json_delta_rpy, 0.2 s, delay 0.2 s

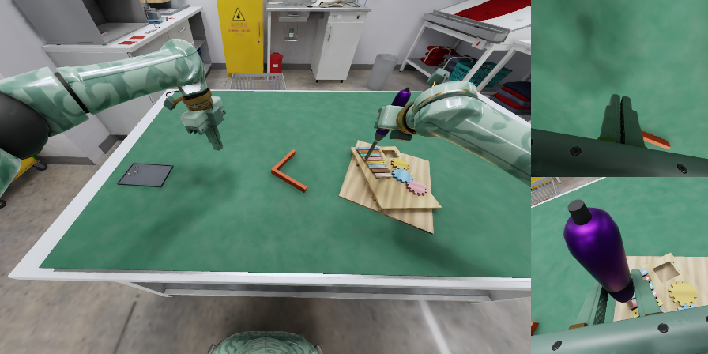R 652 -342 168, 76 -19 -63, -24 -97 0, 31. L 627 143 116, -6 -15 -99, 91 -41 1, 2. Base. Head 0 50. Camera 213 0 456, 65 0 -76, 0 -100 0

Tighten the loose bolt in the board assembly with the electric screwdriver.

{"right": {"grip": 0.00}, "left": {"grip": 0.00}}
